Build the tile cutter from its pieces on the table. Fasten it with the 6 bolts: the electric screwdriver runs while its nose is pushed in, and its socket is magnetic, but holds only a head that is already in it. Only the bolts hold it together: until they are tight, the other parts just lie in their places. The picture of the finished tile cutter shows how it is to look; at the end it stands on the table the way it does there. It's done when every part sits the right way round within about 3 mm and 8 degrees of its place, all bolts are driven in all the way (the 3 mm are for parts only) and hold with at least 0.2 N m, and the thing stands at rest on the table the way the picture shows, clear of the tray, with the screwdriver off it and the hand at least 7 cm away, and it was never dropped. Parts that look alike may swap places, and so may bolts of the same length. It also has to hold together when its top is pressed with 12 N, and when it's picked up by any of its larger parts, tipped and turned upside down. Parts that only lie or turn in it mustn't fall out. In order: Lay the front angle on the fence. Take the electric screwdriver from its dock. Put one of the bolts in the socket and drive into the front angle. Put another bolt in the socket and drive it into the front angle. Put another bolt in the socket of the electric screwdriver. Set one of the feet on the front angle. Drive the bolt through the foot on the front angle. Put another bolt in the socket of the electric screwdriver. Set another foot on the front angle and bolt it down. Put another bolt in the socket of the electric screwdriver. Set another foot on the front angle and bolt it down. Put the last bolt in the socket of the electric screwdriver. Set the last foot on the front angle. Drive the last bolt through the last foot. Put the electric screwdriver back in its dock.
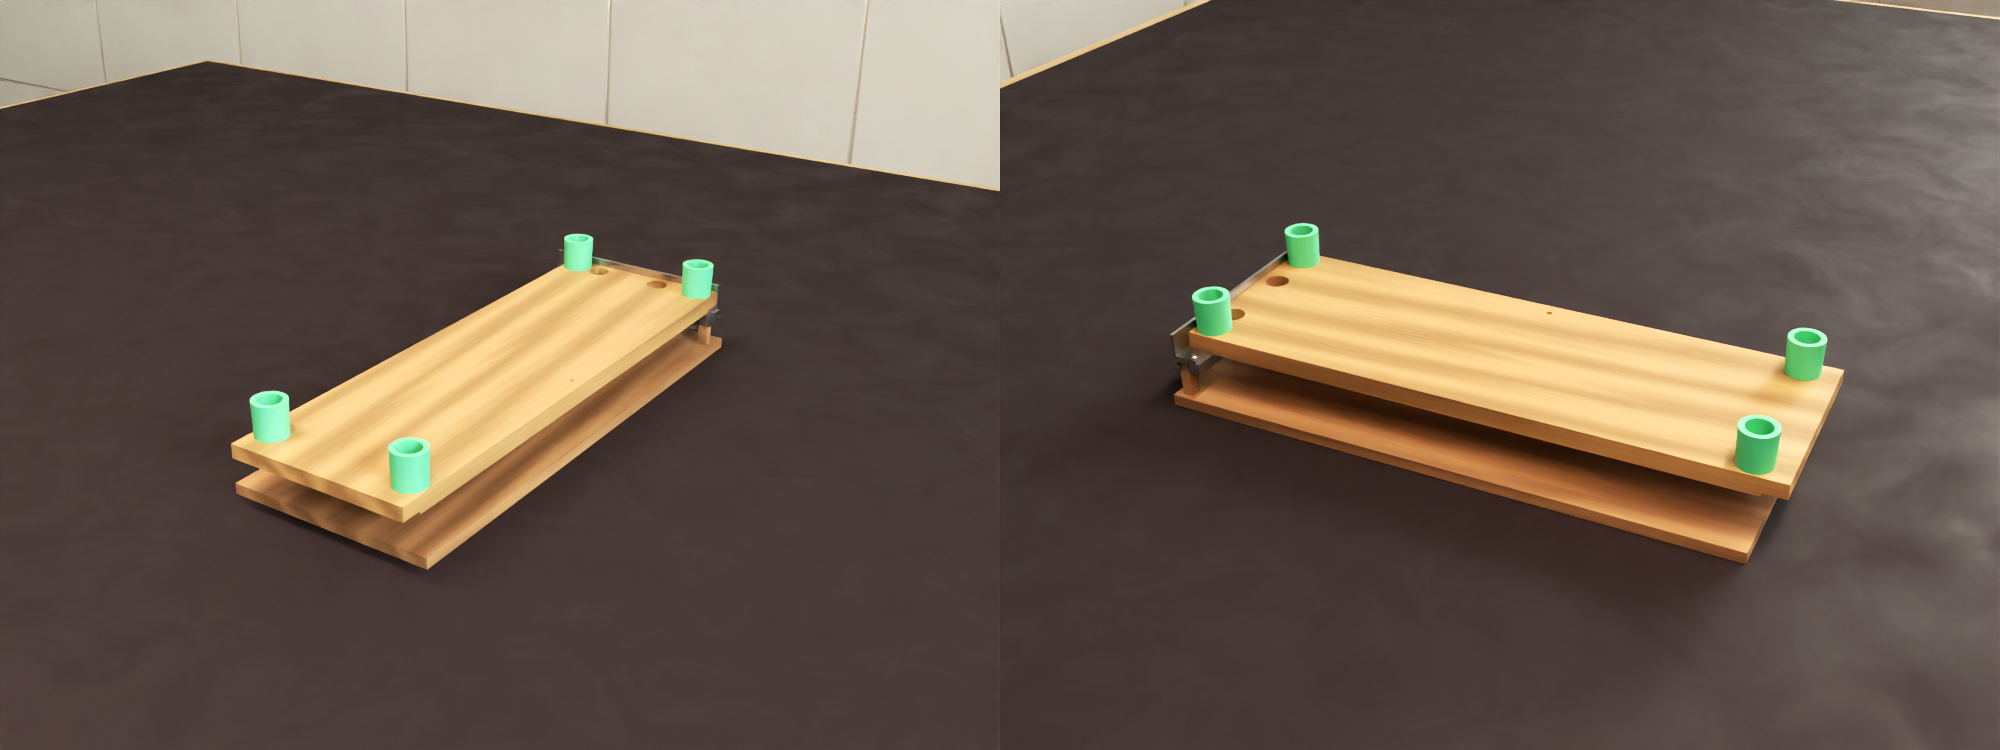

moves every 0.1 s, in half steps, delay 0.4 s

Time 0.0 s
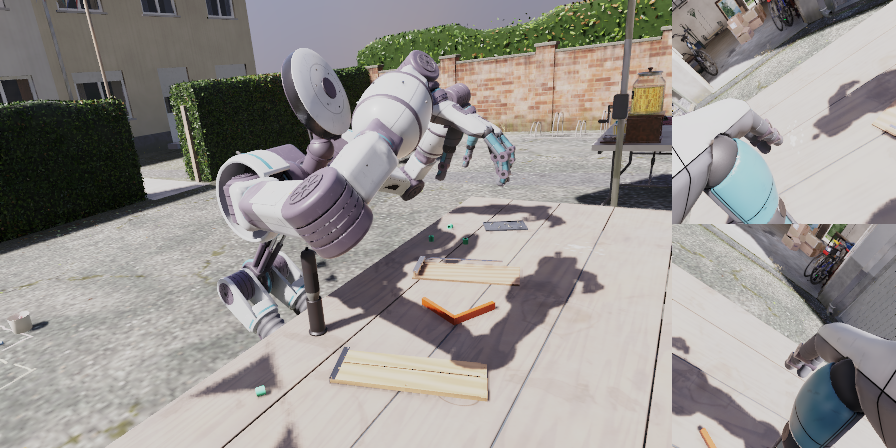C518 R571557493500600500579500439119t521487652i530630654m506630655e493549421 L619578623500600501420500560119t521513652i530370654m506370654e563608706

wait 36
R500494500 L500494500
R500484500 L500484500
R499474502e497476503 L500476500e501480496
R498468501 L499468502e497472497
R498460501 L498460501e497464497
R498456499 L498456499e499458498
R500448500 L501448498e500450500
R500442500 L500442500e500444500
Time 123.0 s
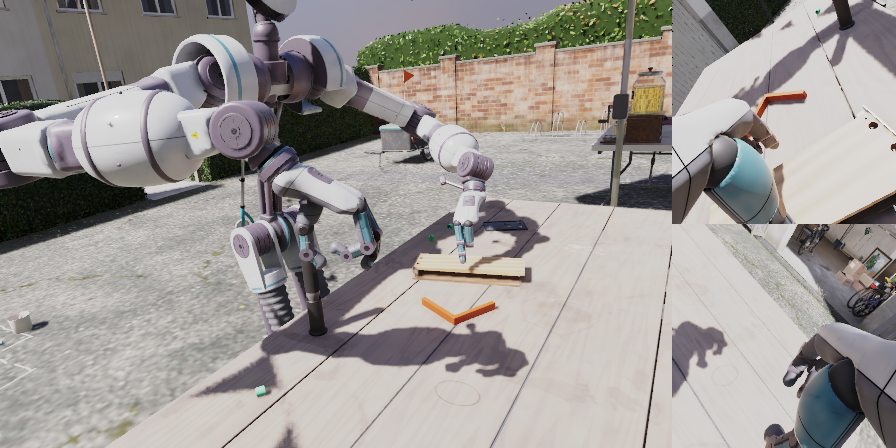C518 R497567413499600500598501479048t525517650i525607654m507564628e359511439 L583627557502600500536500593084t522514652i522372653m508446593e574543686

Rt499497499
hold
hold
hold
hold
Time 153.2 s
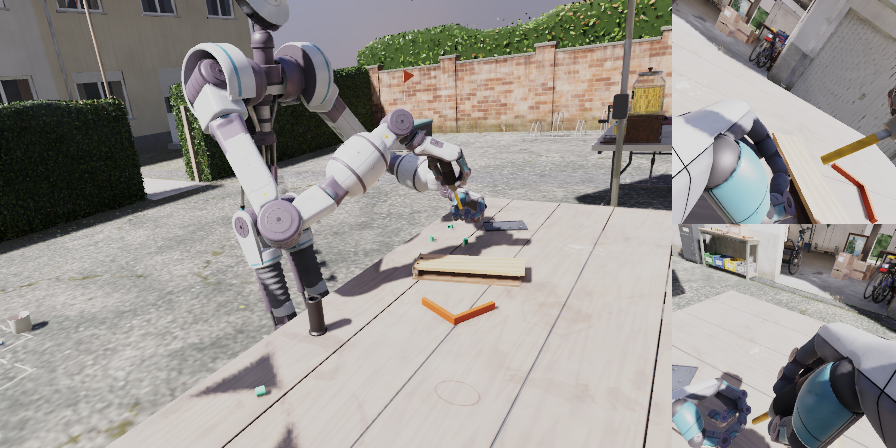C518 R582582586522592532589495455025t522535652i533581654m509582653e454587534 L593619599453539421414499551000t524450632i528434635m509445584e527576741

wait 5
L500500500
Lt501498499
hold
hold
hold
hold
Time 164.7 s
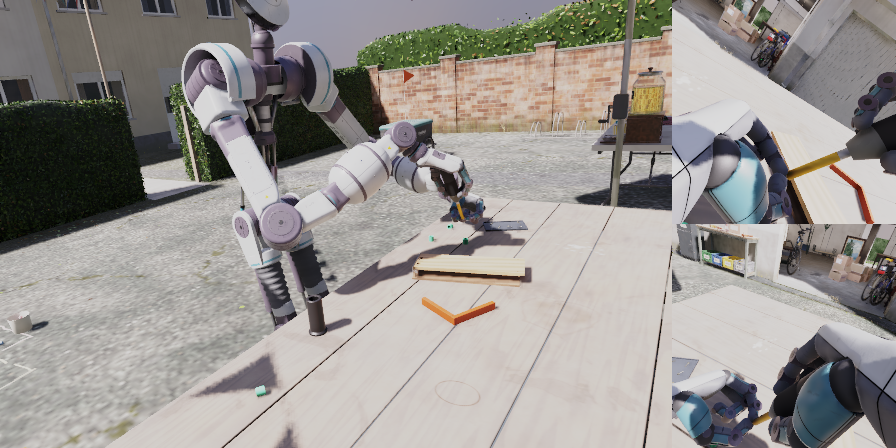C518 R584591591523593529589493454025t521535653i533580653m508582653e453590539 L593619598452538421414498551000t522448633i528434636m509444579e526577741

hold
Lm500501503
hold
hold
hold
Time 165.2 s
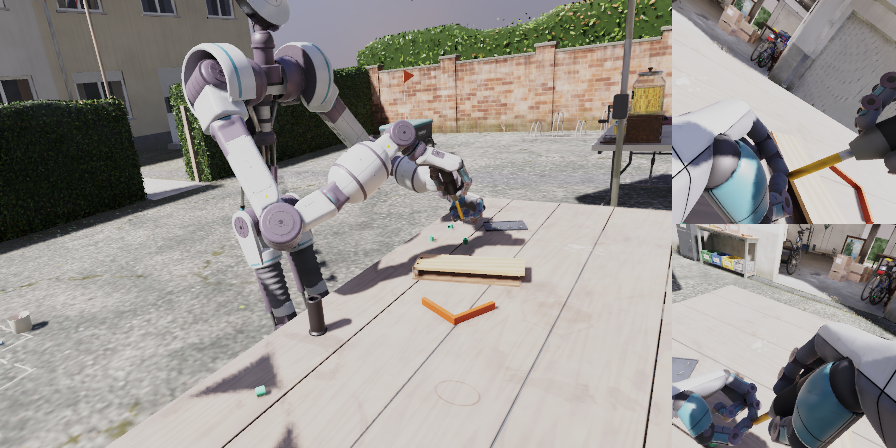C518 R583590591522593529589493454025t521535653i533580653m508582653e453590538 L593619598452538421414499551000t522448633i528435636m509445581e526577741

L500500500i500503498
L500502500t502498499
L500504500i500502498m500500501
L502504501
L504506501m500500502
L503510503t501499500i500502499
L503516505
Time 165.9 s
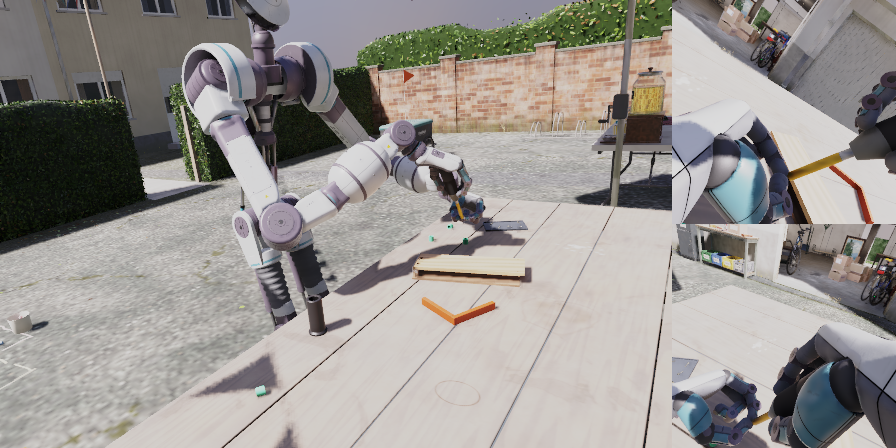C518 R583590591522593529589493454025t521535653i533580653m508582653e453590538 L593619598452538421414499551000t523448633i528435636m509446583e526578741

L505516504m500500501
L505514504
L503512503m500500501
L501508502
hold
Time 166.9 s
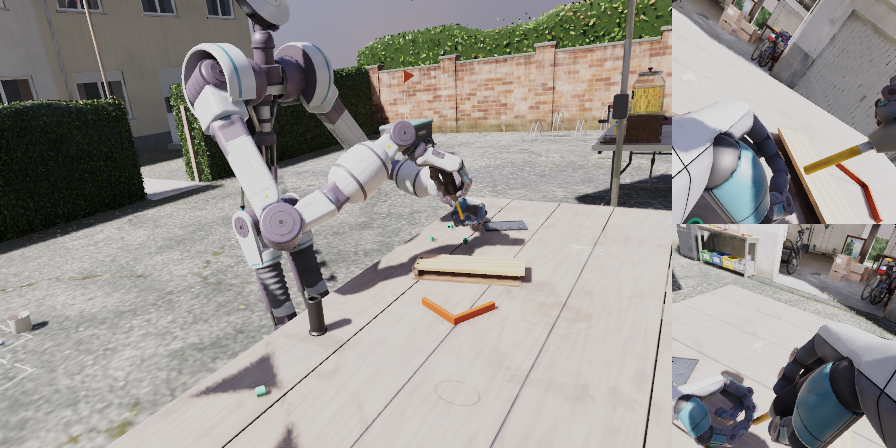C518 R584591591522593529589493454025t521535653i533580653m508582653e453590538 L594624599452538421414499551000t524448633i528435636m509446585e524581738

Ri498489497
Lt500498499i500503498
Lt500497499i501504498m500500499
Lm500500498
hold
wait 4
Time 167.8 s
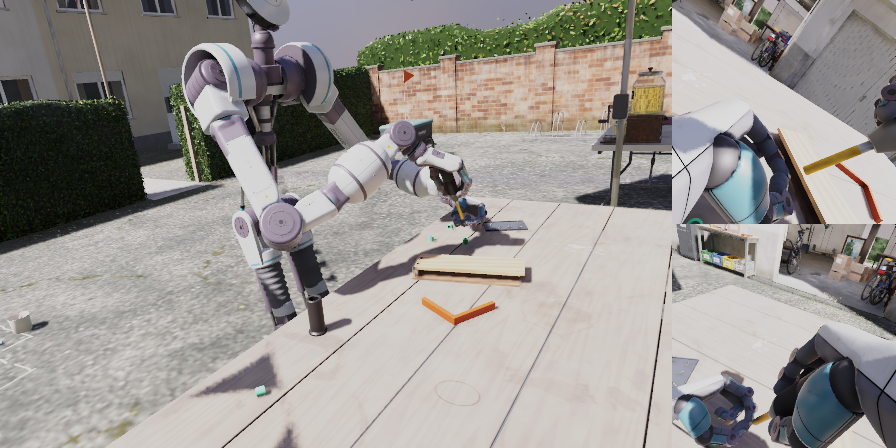C518 R584591591522593529589493454025t521535653i533581654m508582653e453590538 L594624599452538421414499551000t523448633i528435636m509446585e524581739

R498494499 L498496499
R495486496 L495488496
R491476494 L493478494
R489472493 L492474492
R489474493 L491478494
R490476491 L493488496
R492478492
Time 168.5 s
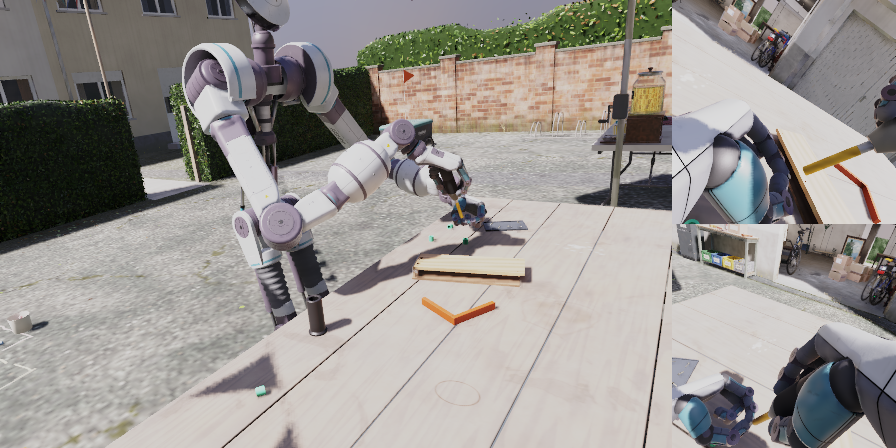C518 R583589591522593529589493454025t521535653i533581654m508582653e453590538 L594622599453538421414499551000t523448633i528435636m509446584e524580739

R495486495
hold
hold
hold
hold
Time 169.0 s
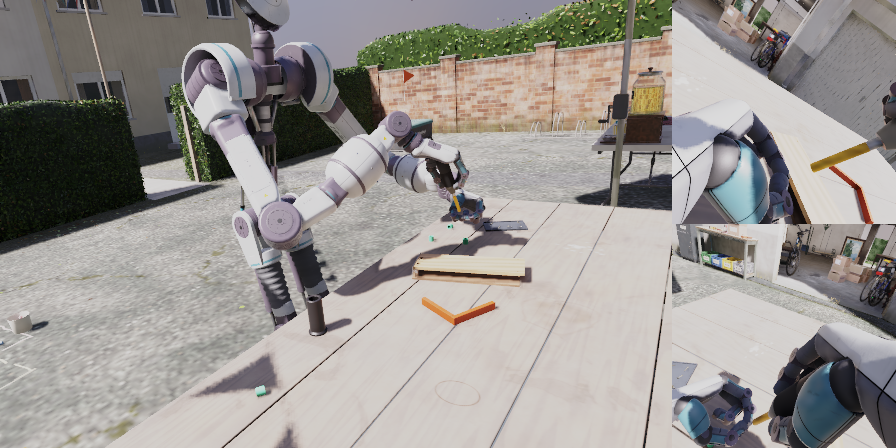C518 R581583589523593529589493454025t521535653i533581654m508582653e454589536 L592619598453538421414499551000t523448633i528435636m509446584e526578741

R500498500
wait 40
Lt500497498
hold
Li500503498
hold
hold
hold
hold
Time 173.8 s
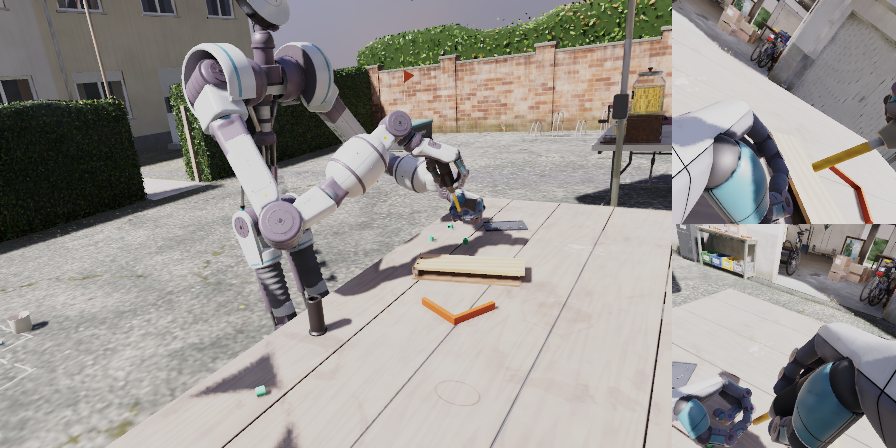C518 R581583588522593529589493454025t521535653i533581654m508582653e454588536 L592619598452538421414499551000t523448633i528436636m509446584e526578741

hold
hold
hold
hold
hold
hold
Rt502527491
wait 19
R501502502
R503512503
R503518505501502498500
R503520505
R503516505e496502501
R505510504
R504504501 L500498500
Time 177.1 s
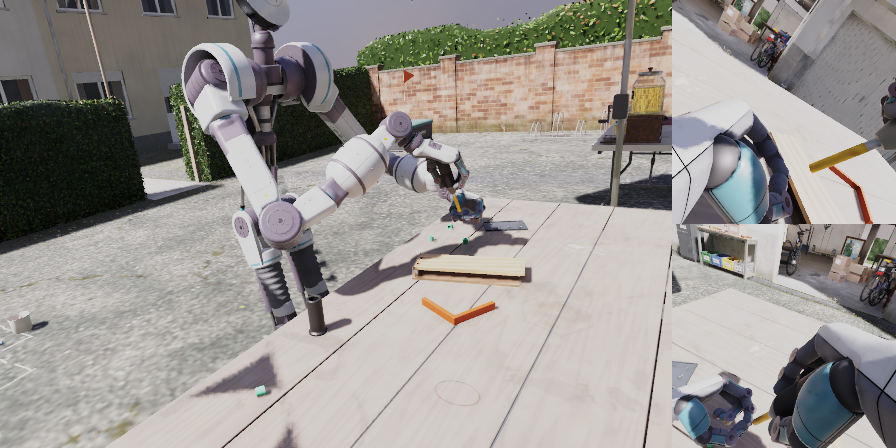C518 R581584589522593529589493454025t521535653i533581654m508582653e454589536 L592619598452538421414499551000t522448633i528436636m509446584e526578741

hold
hold
hold
hold
R500498500
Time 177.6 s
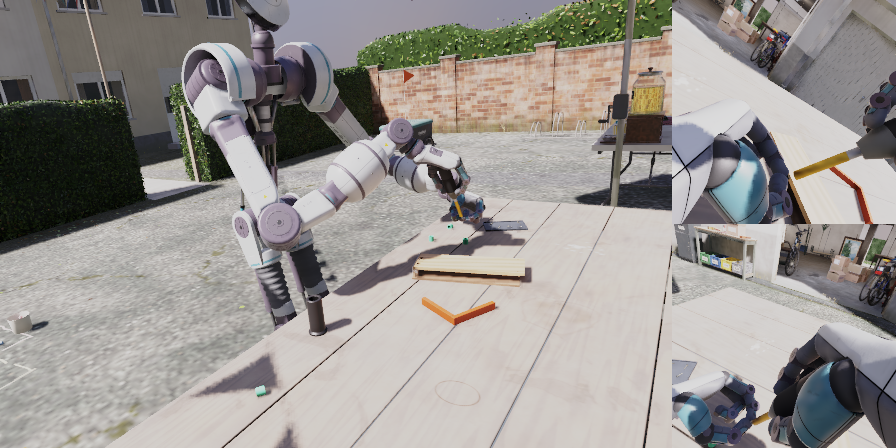C518 R582589590523593529588493453025t521535653i533581654m508582653e452590537 L592618598452538421414499551000t522448633i528436636m509446584e526578741

hold
R501500502
R501502502
R501504502
R501504502
R501504502
R501506502
R501508502 L500498500
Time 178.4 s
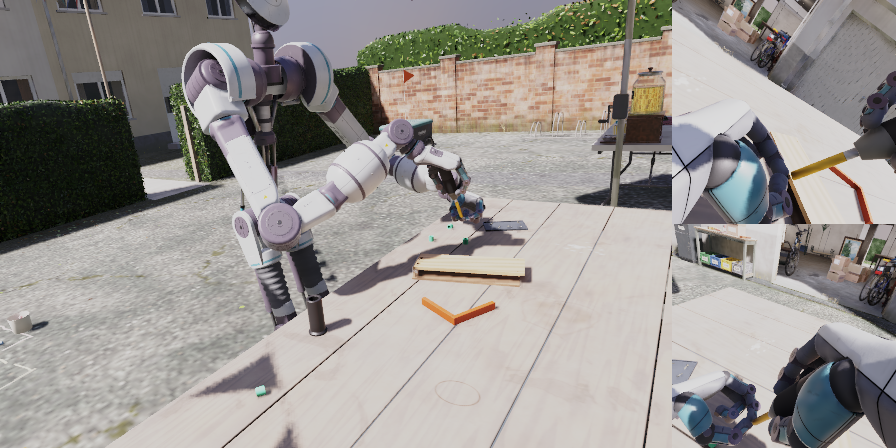C518 R582589590523593529588493453025t521535653i533581654m508582653e452590537 L592618598452538421414499551000t522448633i528436636m509446584e526578741

R501508502
R501508502
R502508501
R501508502
R499506502
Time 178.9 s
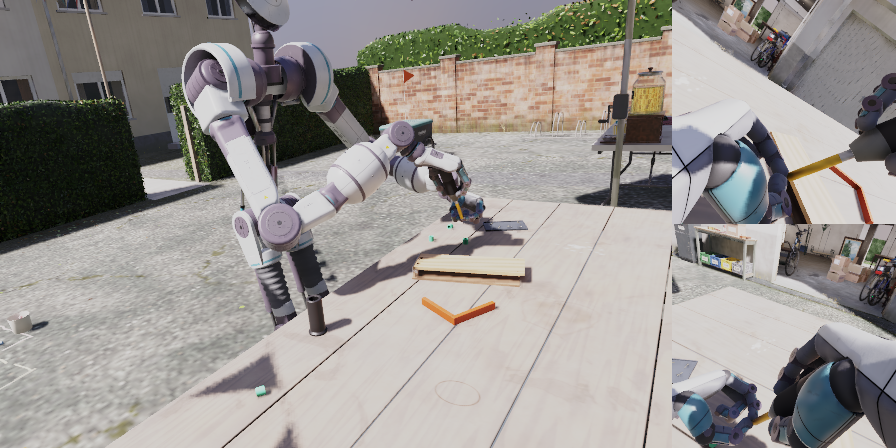C518 R583591591524593529588492453025t521535653i533580653m508582653e452591538 L592619598452538421414498551000t521448632i528435636m509446584e526578741

hold
hold
R500506500
Lt503497499
R501504502
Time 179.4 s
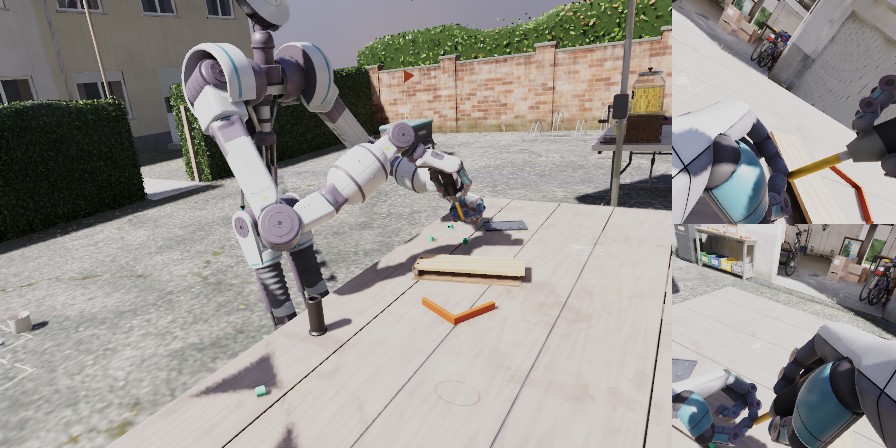C518 R583591591524593529588492453025t521535653i533580653m508582653e452591538 L593619598452538421414498551000t521448632i528435636m509446584e526578741

hold
R501502504
R498498501
R495490496 Lm500499499
hold
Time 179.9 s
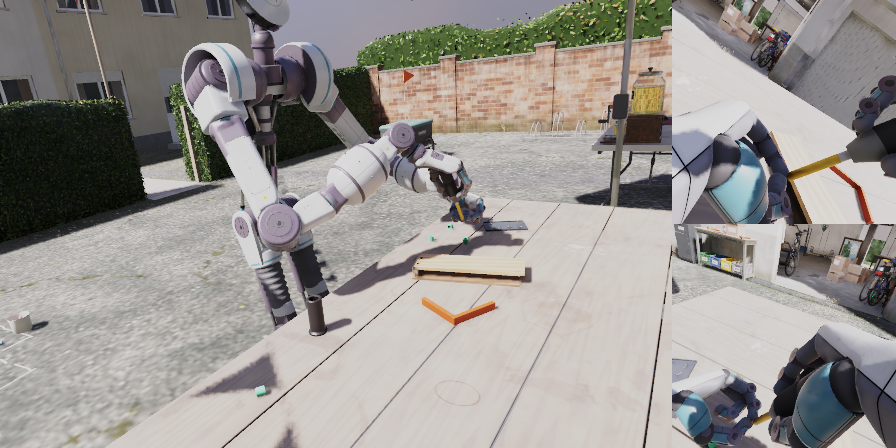C518 R583591591524593529588492453025t521535653i533580653m508582653e452591538 L593619598452538421414498551000t521448632i528434636m509446584e526578741

hold
Li501505497m500500499
R500498500 Lt502496498m500500498
Li501506497m500500497
Li501505497m500500497
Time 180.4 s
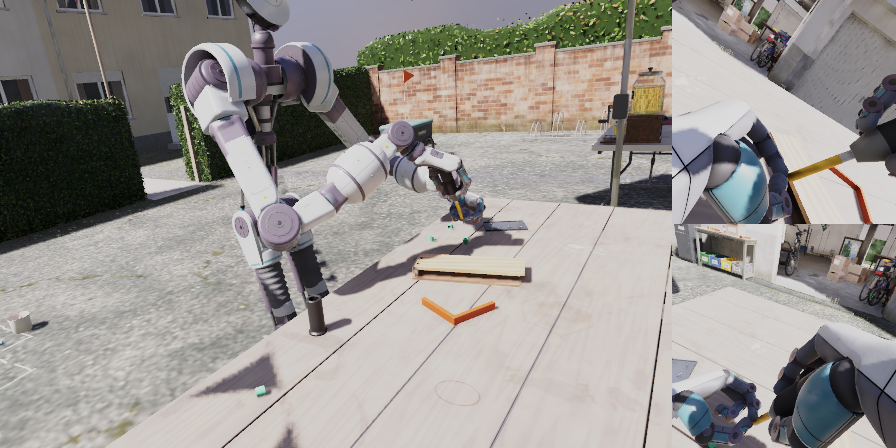C518 R583590590524593529588492453025t521535653i533580654m508582653e452590538 L593618598452538421414499551000t522448633i528434636m509445584e526578741

Lt502497499i501504498
hold
Rt503527491 L500500500t502498499i501503498m500500501
Rm500488496 L502502501m500500502
L502504501m500500503
L501504502m500500503
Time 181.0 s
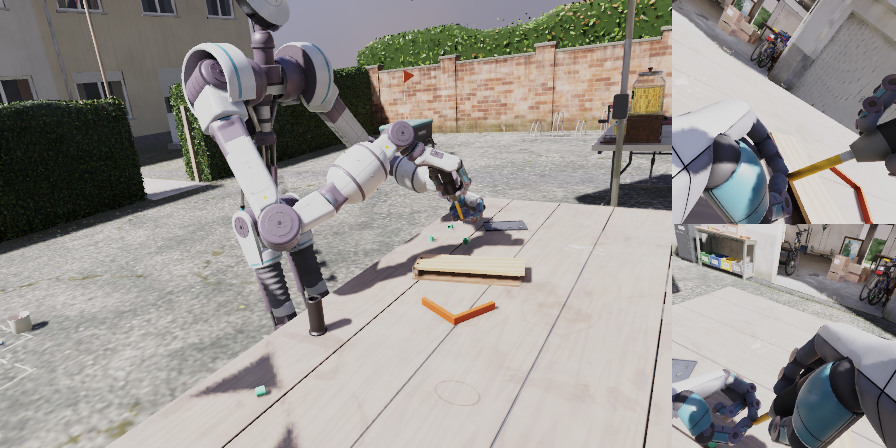C518 R583590590524593530588493453025t521535653i533580653m508582653e452591538 L592618598452538421414499551000t522448633i528435636m509445580e526578741

L501506502i500502499
L503512503m500501502
L503516503t501499499
L505516505m500500502
L505514505
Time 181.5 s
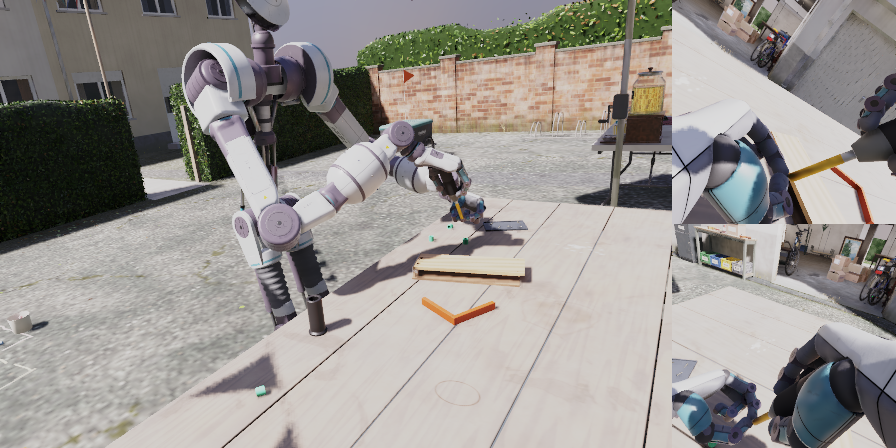C518 R583590590523593529588493453025t521535653i533580654m508582653e452591538 L593619598452538421414499551000t523448633i528435636m509445583e526578741

L505514504
Le501500498
hold
hold
hold
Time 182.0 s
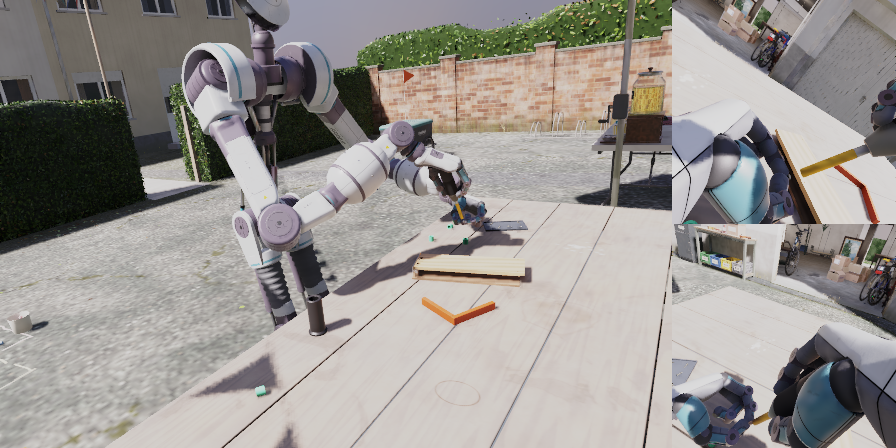C518 R583590590523593529588493453025t521535653i533580654m508582653e452591538 L594623599452538421414499551000t523449633i528435636m509445585e524580739

hold
hold
hold
hold
hold
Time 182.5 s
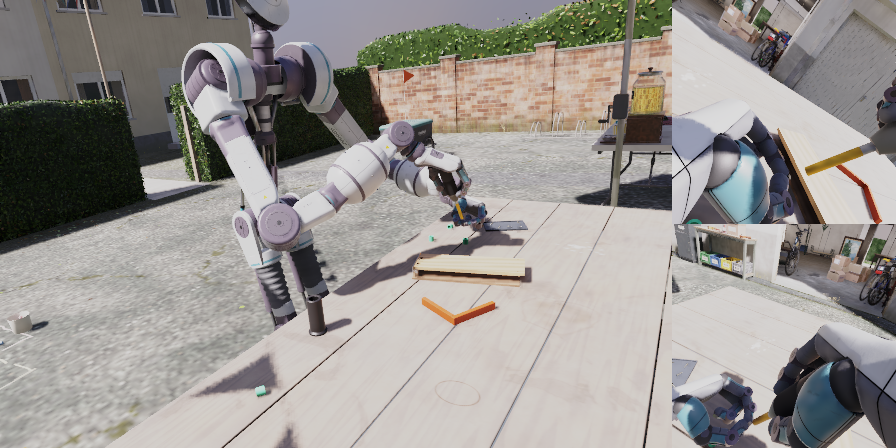C518 R583590590524593529588493453025t521535653i533580654m508582653e452590538 L594624599453538421414499551000t523449633i528435636m509445586e524580738

Lt500497499i500503498
Lm500500499
hold
hold
Lm500500499
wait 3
R498492499 L498496499
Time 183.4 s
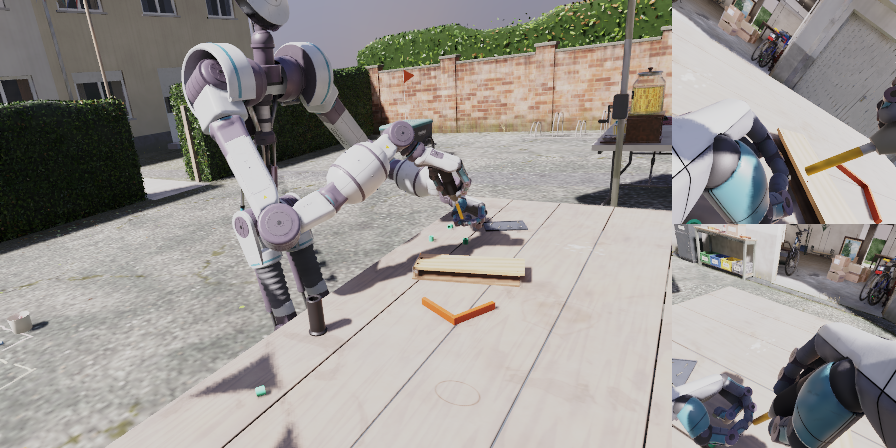C518 R583590590524593529588493453025t521535653i533580654m508582653e452590538 L594624599453538421414499551000t523448633i528435636m509445585e524580738

R495482496 L494486498
R491474494 L491478495
R491472494 L491476495
R491472494 L493484496
R491474494 L497492497
R493480494
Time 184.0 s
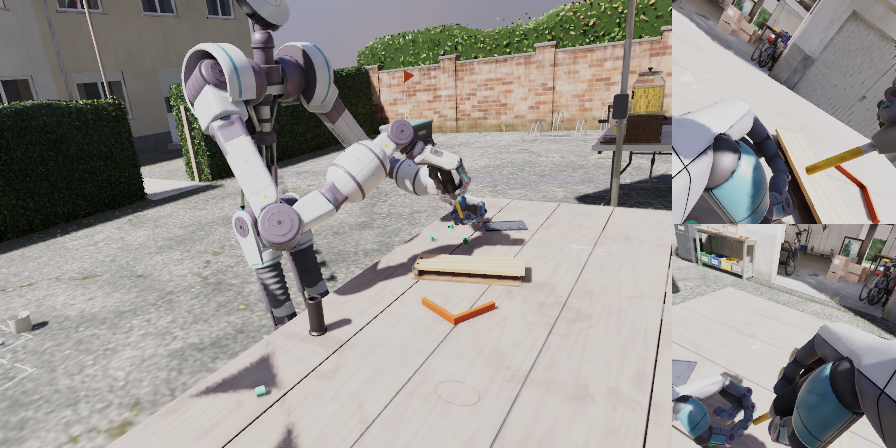C518 R582588590524593529588493453025t521535653i533580654m508582653e452590538 L594622599453538421414499551000t523448633i528435636m509445584e524580739

hold
hold
hold
hold
hold
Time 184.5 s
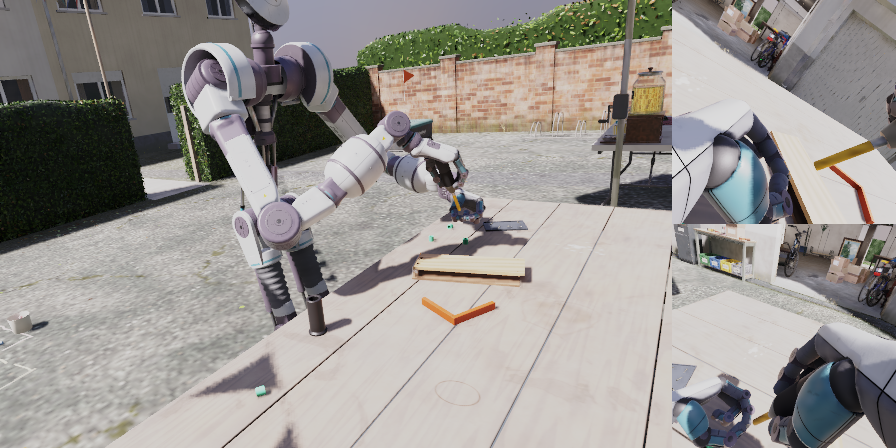C518 R580582588524593529588492453025t521535653i533580654m508582653e453589536 L593619598452538421414499551000t523448633i528435636m509445584e526578741

hold
hold
hold
hold
hold
hold
hold
hold
hold
hold
hold
hold
hold
hold
hold
hold
hold
Rt502527491
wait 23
R500498500e502496492
R503506503
R507516506
R508522508
R508522508498500499500
R507516506
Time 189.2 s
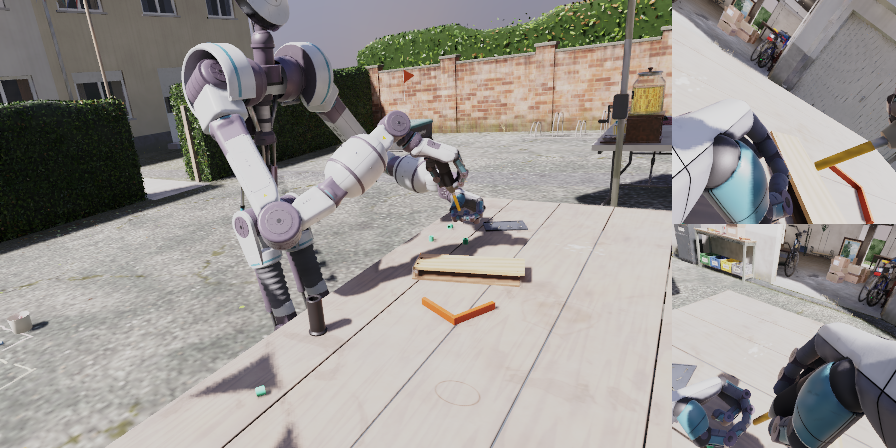C518 R580583588524593529588492453025t521535653i533580654m508582653e453589535 L593619598452538421414499551000t523448633i528435636m509445584e526578741

R503510505
R501504502 L499498502
hold
L500498500
hold
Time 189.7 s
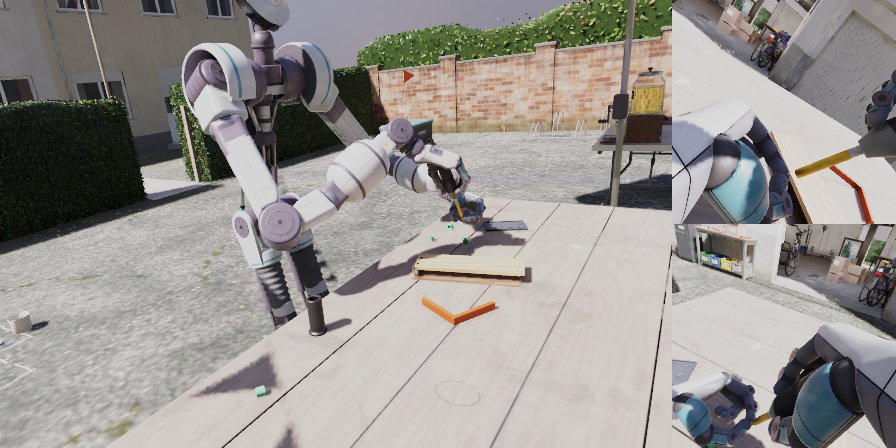C518 R583588590524593529588492453025t521535653i533580654m508582653e453590537 L593619598452538421414499551000t523448633i528435636m509445584e526578741

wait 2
R500500500
Li501503498
R502502501
R502504501
R501506502
R501506502
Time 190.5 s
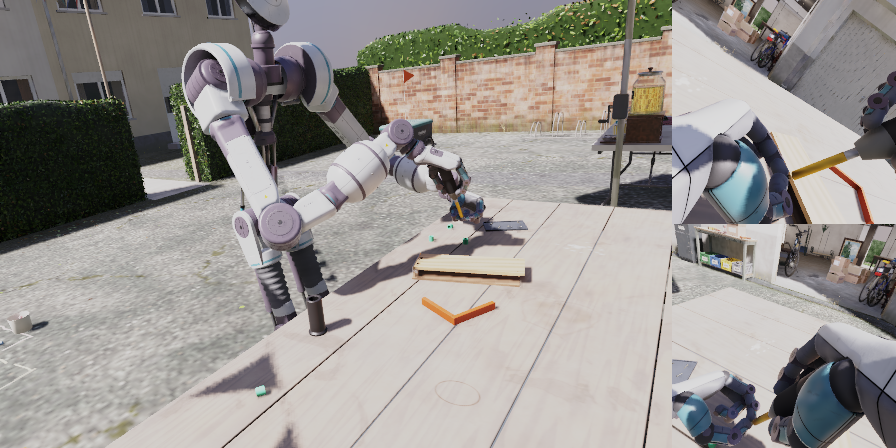C518 R583589591524593529588492453025t521535653i533580654m508582653e453590538 L593619598452538421414499551000t523448633i528435636m509445584e526577741

R501506502
R501506502 Lt502497498i500504498m500500499
R503508503 Lt502496498m500500498
R503510503 Li501505497m500500497
Lt502497499i501504498
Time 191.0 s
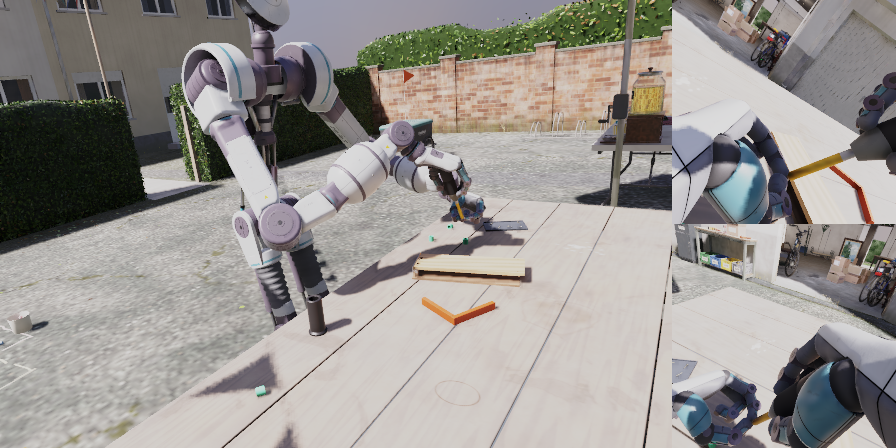C518 R583590591524593529588492453025t521535653i533580654m508582653e453590538 L593619598452538421414499551000t522448633i528435636m509445584e526578741

R501506502t503527491 Lm500500499
Lm500500501
Lm500500502
hold
R501504502m500488495
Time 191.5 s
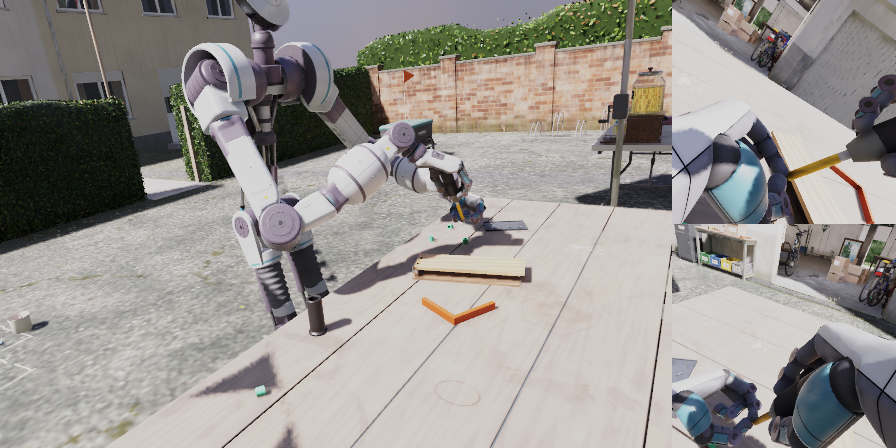C518 R584592591524593529588492453025t521535653i533580654m508582653e453591539 L593619598452538421414498551000t521448632i528435636m509445581e526578741

R501504504
R498504506 Lt503497499
R497506503
R498504501
R496496499 Lt503498499
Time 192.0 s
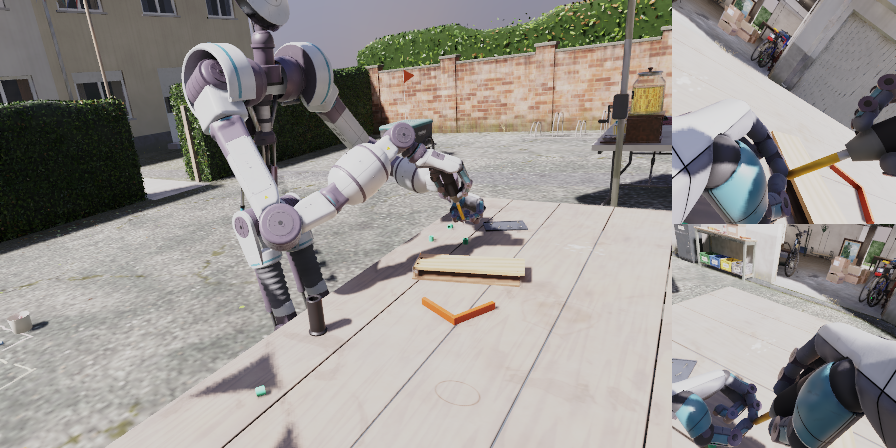C518 R584592591524593529588492453025t521535653i533580654m508582653e453591539 L593619598452538421414498551000t521448633i528435636m509445583e525578741

R497490497
hold
L498498499
hold
hold
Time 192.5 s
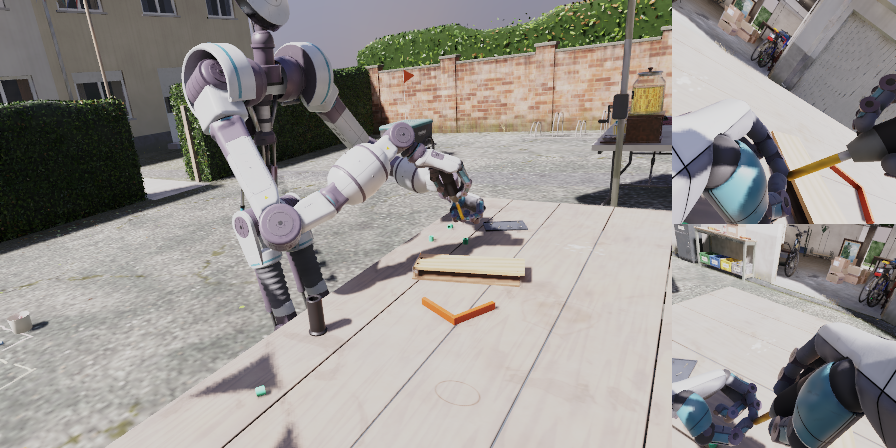C518 R584591591524593528588492453025t521535653i533580654m508582653e452591539 L593619598452538421414498551000t522447633i528435636m509445583e525578741

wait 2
Lm500500499
hold
L500500500
L502500501t501499500i500503498
L501502502t502499500m500500501
L501506502m500500502
L501510502
L503512503m500500502
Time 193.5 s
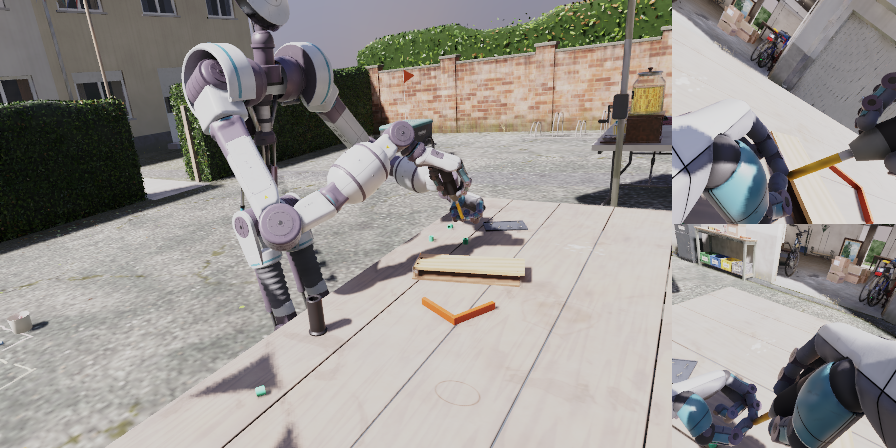C518 R583590591524593529588492453025t521535653i533580654m508582653e453591539 L593619598452538421414499551000t522447633i528435636m509445582e526578741

L505514504
L505516504
L505516505m500500501
L503512505
Li501502498
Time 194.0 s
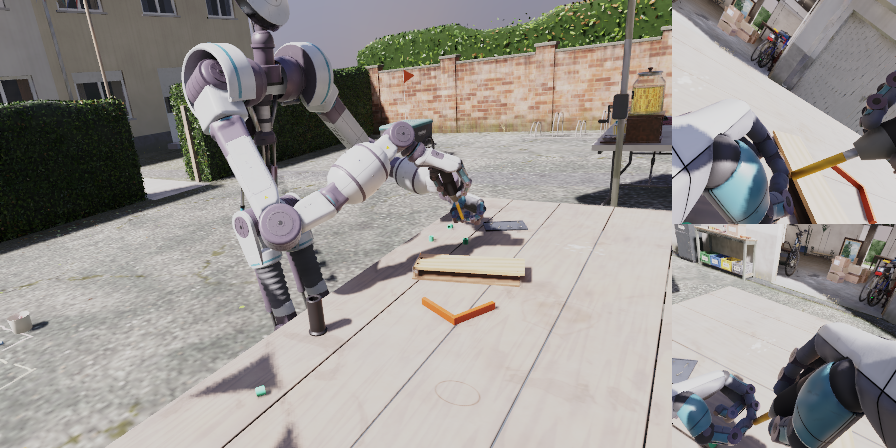C518 R583591591524593529588492453025t521535653i533580654m508582653e453591539 L594621599452538421414499551000t523448633i528435636m509445584e524579740

hold
hold
Li500502499
hold
hold
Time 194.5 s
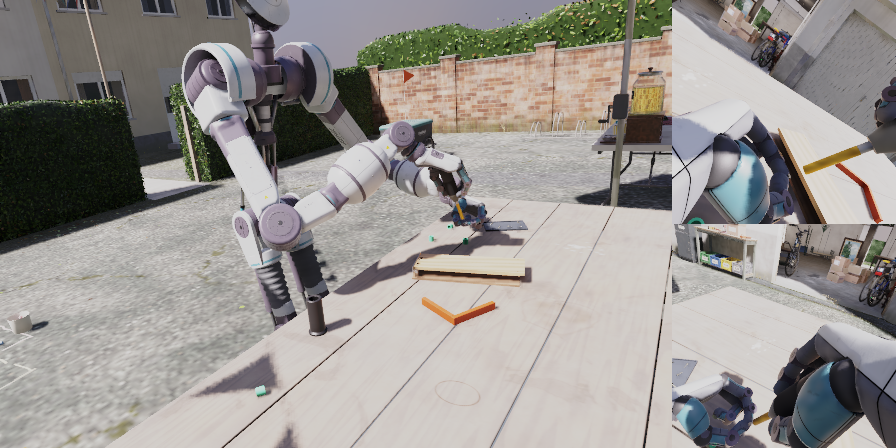C518 R583591591524593529588492453025t521535653i533580654m508582653e453591539 L594624600452538421414499551000t524448633i528435636m509445585e523581738

hold
Lm500500501
hold
Lt501498499i501503498
Lt501497499i501504498m500500499
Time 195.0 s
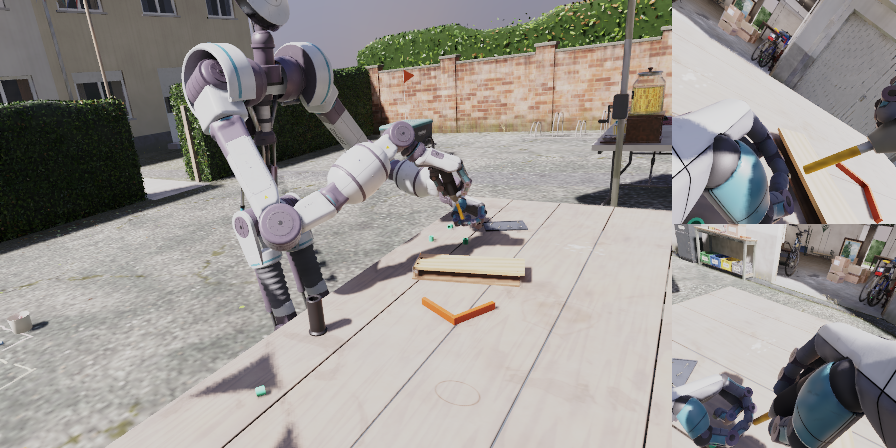C518 R583591591524593529588492453025t521535653i533580654m508582653e453591539 L594624600452538421414499551000t524448633i528435636m509445586e524581738

Lm500500498
hold
hold
Lm500500499
hold
hold
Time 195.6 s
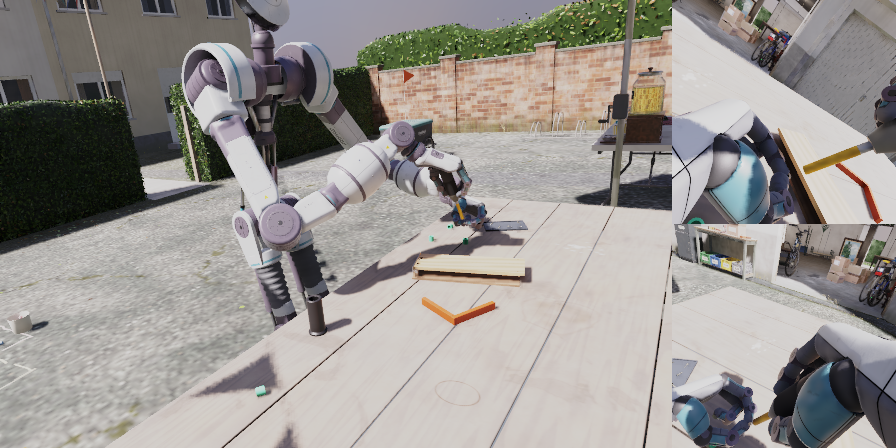C518 R583591591524593529588492453025t521535653i533580654m508582653e453591539 L594624600452538421414499551000t524448633i528435636m509445585e524581738

R498494499 L498498499
R495486496 L497488497
R492476492 L493478494e509486513
R490472491 L491474494
R490472491e504488485 L489478495
R492472490 L493486496
R494474490
R495488495
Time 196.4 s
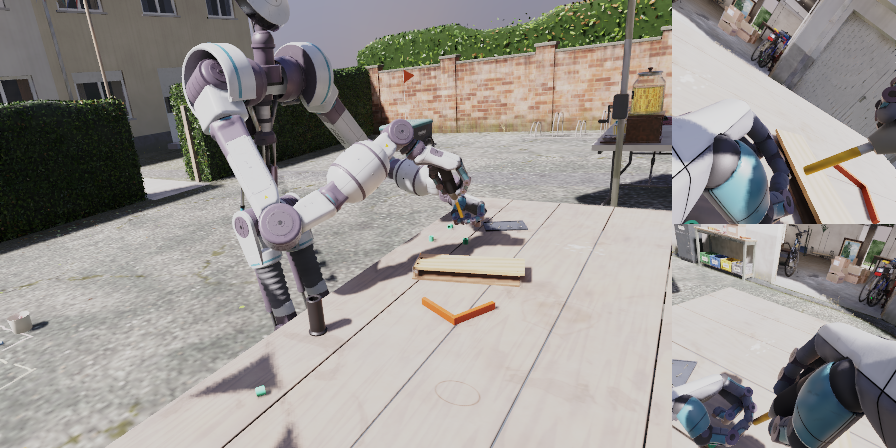C518 R583588590524593529588492453025t521535653i533580654m508582653e453590538 L594621599453538421414499551000t524448633i528435636m509445584e524579740

hold
hold
hold
hold
hold
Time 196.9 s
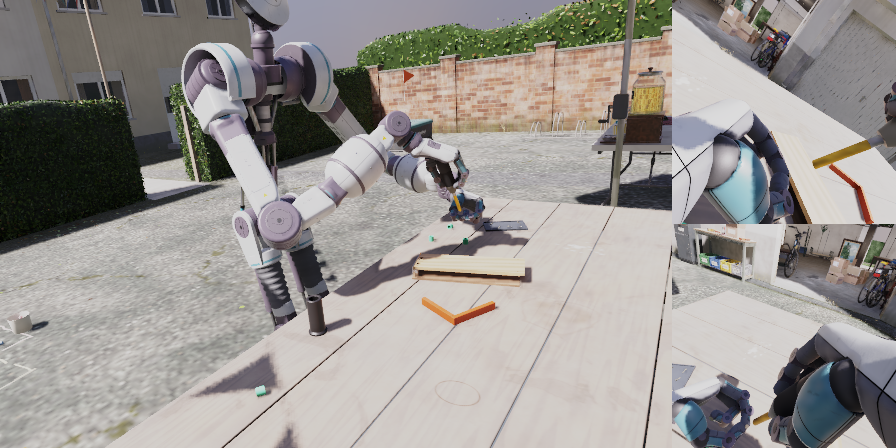C518 R581583588524593529588492453025t521535653i533580654m508582653e453588535 L592619598452538421414499551000t524448633i528435636m509445584e526577741

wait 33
L503498505
L510494517
L523492531503502497500
L538496544511506491500e527464522
L548502551518508486500
L555508550523512484500
L553510548526514480500
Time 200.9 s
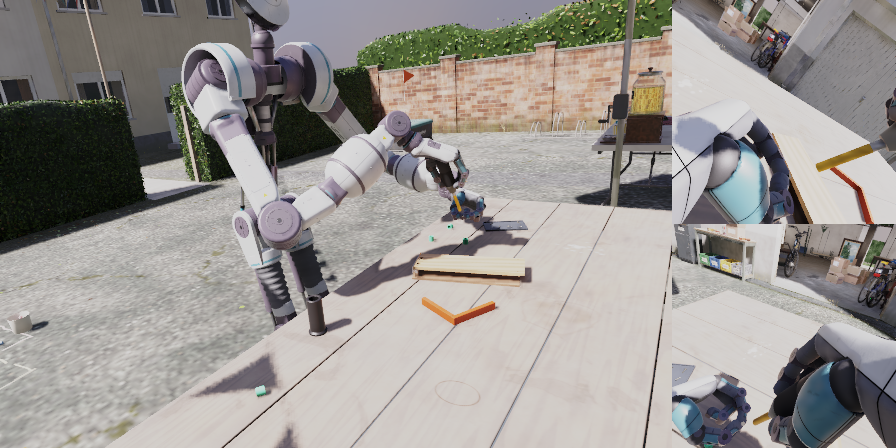C518 R581583588524593529588492453025t521535653i533580654m508582653e453588535 L594618601452539421414499551000t524448633i528435636m509445584e525577742

L556504546529514479500
R498496499 L553500548527512478500
L553496550525512478500
L552496552525514478500
L555494550525514476500e538452506
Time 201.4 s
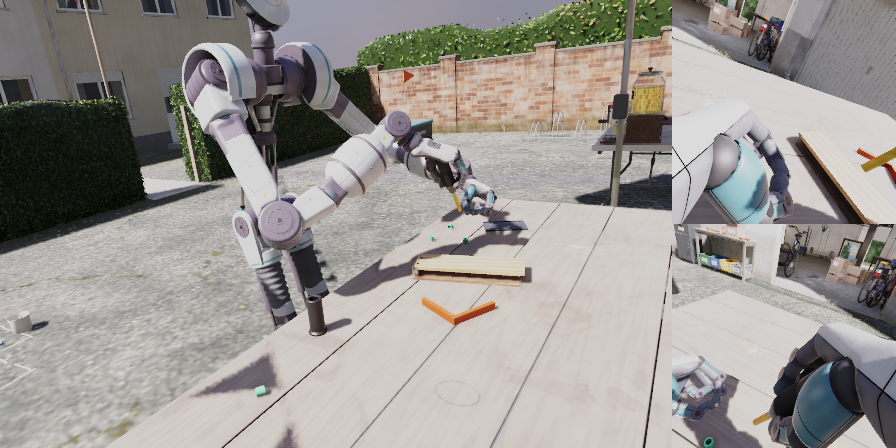C518 R581583588524593529588492453025t521535653i533580654m508582653e453588535 L607620614453559435419501559000t524448633i528435636m509445584e535566746

L551496547525514476500
Rm500488496 L549496547523512475500
L547496548523512475500
L547500548522514473500
L549510549522514473500
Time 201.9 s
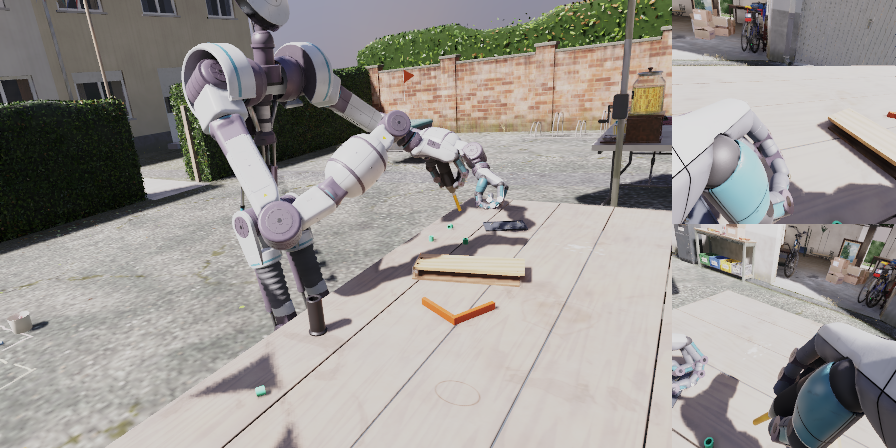C518 R581583588524593529588492453025t521535653i533580654m508582653e453588535 L622620628461581456428502569000t524448633i528435636m509445584e546554748

L547528548522512473500
L546544546520512472500
L545560548518512474500
L540568542515512475500
L531566531512508480500
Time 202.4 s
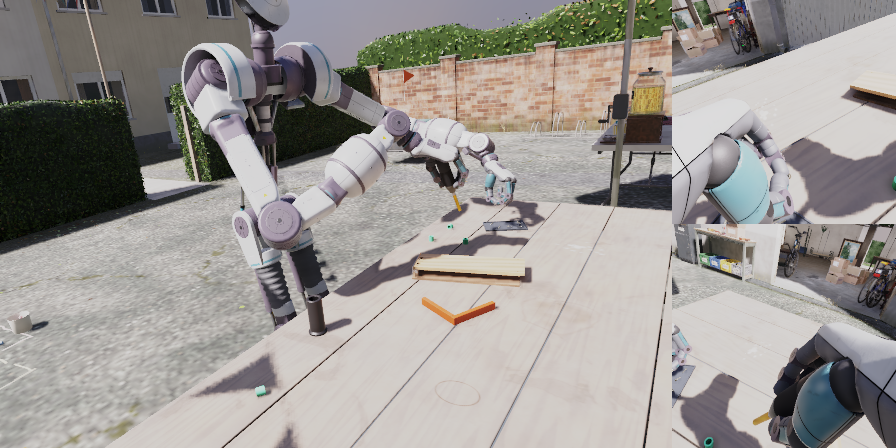C518 R580583588524593529588492453025t521535653i533580654m508582653e453588535 L636622642479595478437504578000t524448633i528435636m509445584e551547748

L519558520508504488500
L510546509504502493500
L503530503
L499516502
L499504502
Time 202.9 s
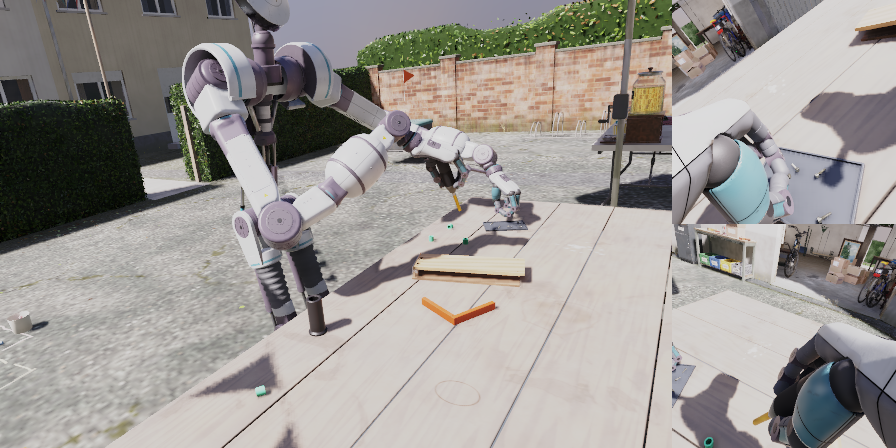C518 R581583588524593529588492453025t521535653i533580654m508582653e453588535 L647640653498600493446505584000t524448633i528435636m509445584e551553743

hold
hold
Lt501497498
hold
L500502500
L500506500
